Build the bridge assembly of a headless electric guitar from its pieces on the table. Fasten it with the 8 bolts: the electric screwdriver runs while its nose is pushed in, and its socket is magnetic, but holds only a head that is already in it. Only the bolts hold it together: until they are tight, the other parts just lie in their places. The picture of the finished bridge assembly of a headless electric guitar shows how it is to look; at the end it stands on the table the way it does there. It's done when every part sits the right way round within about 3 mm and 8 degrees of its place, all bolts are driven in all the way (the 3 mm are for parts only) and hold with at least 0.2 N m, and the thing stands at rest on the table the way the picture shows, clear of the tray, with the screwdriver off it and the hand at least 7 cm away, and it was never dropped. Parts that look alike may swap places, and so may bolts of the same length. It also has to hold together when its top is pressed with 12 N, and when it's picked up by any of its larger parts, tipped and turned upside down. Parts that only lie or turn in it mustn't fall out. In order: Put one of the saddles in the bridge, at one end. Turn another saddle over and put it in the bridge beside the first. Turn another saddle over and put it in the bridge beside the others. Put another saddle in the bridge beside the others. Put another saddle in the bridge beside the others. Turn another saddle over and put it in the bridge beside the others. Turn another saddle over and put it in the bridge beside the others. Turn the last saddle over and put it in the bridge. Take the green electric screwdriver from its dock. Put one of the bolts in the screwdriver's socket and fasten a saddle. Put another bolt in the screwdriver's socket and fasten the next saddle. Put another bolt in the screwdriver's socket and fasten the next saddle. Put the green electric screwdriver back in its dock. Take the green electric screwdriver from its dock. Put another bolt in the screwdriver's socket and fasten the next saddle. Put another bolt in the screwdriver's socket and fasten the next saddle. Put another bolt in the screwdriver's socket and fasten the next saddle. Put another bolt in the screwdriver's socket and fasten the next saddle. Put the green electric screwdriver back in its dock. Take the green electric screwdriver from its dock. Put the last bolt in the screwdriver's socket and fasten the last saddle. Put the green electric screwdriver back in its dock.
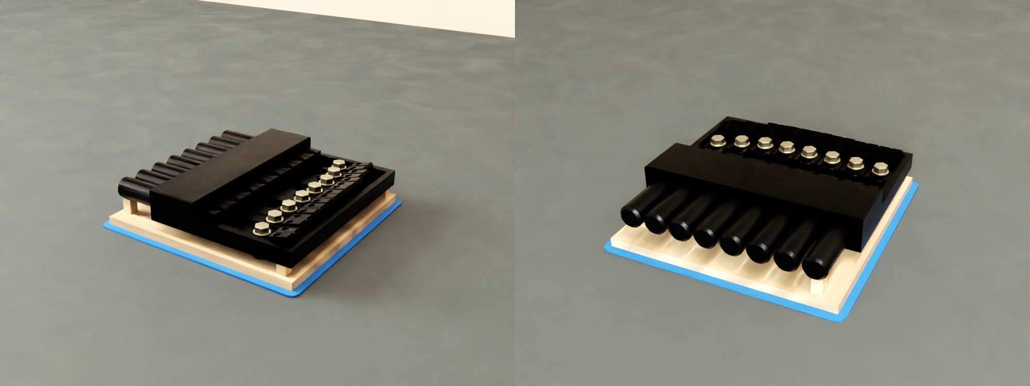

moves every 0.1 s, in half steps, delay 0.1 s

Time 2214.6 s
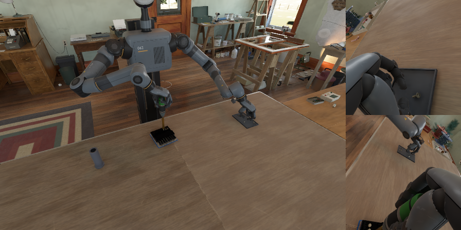C537 R485628446502600503599497514025t517518623i525559625m506562624r486543556e375606456 L615674467499600500410499543005t517469607i525439609m506456575r487460567e567620565

hold
Ri500490497
Ri500490497
Ri500490497
Ri500490496
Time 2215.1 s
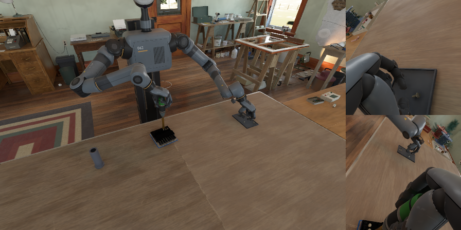C537 R485628446502600503599497514025t517518623i525559625m506562624r486543556e375606456 L615674467499600500410499543005t517469607i525439609m506456575r487460567e567620565

Ri500490496
Ri500490496
hold
Ri500490497
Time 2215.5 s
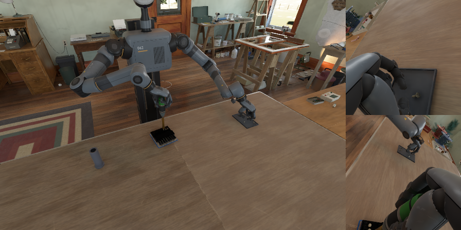C537 R485628446502600503599497514025t517518623i525559625m506562624r486543556e375606456 L615674467499600500410499543005t517469607i525439609m506456575r487460567e567620565

Ri500490497
Ri500490497
Rt502529492i500490496
Ri500490496
Ri500490496
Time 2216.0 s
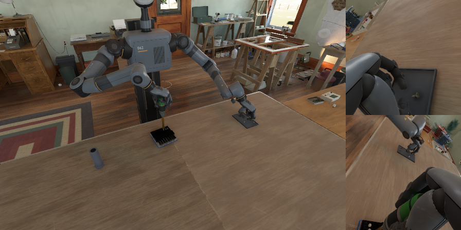C537 R485628446502600503599497514025t517518623i525559625m506562624r486543556e375606456 L615674467499600500410499543005t517469607i525439609m506456575r487460567e567620565

hold
Ri500490497
Ri500490497
Ri500490497
Ri500490496
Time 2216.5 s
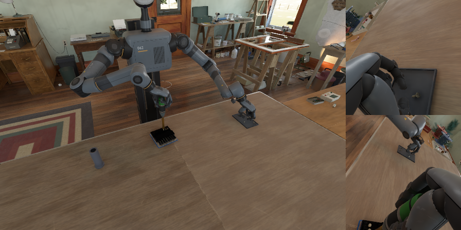C537 R485628446502600503599497514025t517518623i525559625m506562624r486543556e375606456 L615674467499600500410499543005t517469607i525439609m506456575r487460567e567620565

Ri500490496
Ri500490496
hold
Ri500490497
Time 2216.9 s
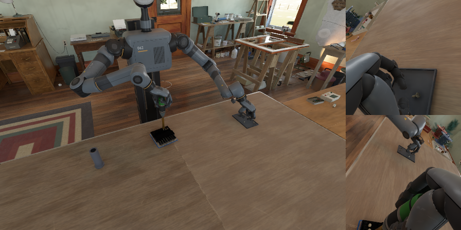C537 R485628446502600503599497514025t517518623i525559625m506562624r486543556e375606456 L615674467499600500410499543005t517469607i525439609m506456575r487460567e567620565

Ri500490497
Ri500490497
Ri500490496
Ri500490496
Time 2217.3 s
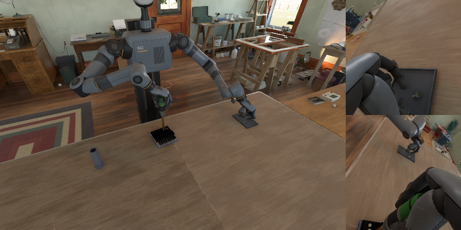C537 R485628446502600503599497514025t517518623i525559625m506562624r486543556e375606456 L615674467499600500410499543005t517469607i525439609m506456575r487460567e567620565

Ri500490496
hold
Ri500490497
Ri500490497
Ri500490497
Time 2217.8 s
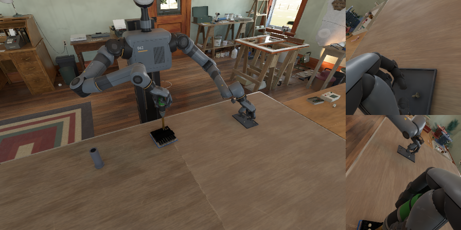C537 R485628446502600503599497514025t517518623i525559625m506562624r486543556e375606456 L615674467499600500410499543005t517469607i525439609m506456575r487460567e567620565

Ri500490496
Ri500490496
Ri500490496
hold
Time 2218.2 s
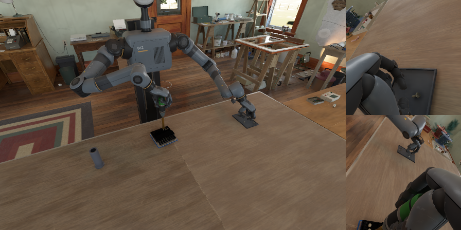C537 R485628446502600503599497514025t517518623i525559625m506562624r486543556e375606456 L615674467499600500410499543005t517469607i525439609m506456575r487460567e567620565

Ri500490497
Ri500490497
Ri500490497
Ri500490496
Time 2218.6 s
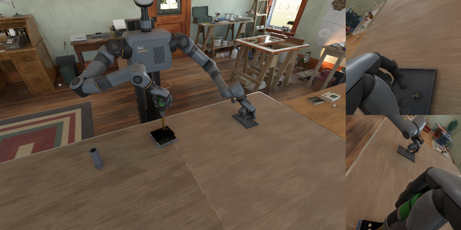C537 R485628446502600503599497514025t517518623i525559625m506562624r486543556e375606456 L615674467499600500410499543005t517469607i525439609m506456575r487460567e567620565

Ri500490496
Ri500490496
hold
Ri500490497
Ri500490497
